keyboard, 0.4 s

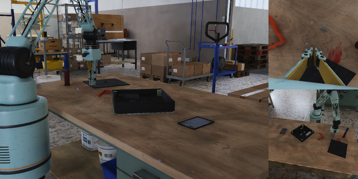R -302 371 1892, 0 100 0, -73 0 68, 5. Base. Camera 419, 0 22 98, 100 0 0

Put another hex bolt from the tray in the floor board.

> d6 f4 w7
